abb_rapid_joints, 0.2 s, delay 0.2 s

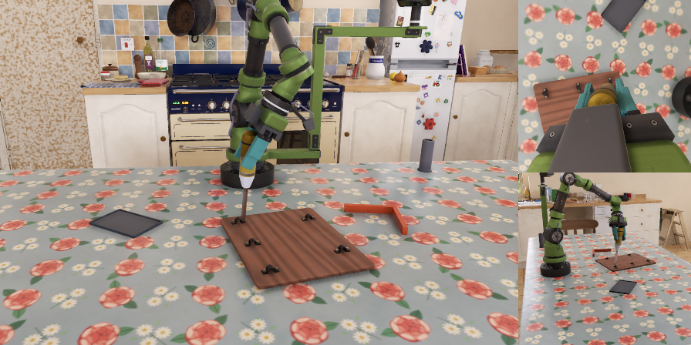R joints -23 15 -13 107 -50 80 75, 370 -29 179, -3 -49 -87, -96 -22 15, 41. Camera 1259 -83 433, -95 9 -31, 9 100 1
MoveAbsJ [-22.9,15.1,-13.2,107.0,-49.8,80.3,74.7], vmax, fine, tool0;
g_MoveTo 40.9;

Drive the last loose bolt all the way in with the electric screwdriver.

MoveAbsJ [-22.9,15.1,-13.2,107.2,-49.9,80.1,75.0], vmax, fine, tool0;
g_MoveTo 1.4;
